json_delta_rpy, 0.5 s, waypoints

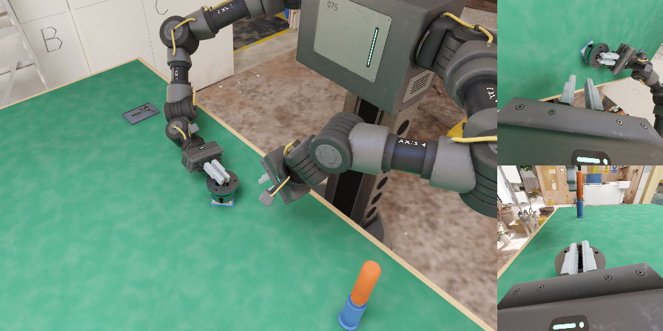R 508 -42 83, -2 99 -12, 98 4 19, 10. L 487 115 178, 0 -57 -82, 0 -82 57, 18. Base. Camera 885 548 827, -44 -56 -71, -78 62 0

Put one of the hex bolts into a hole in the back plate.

{"right": {"position": {"x": 0.2, "y": 0.1, "z": -0.3}, "grip": 0.23}, "left": {"position": {"x": 0.3, "y": 0.1, "z": -0.3}}}
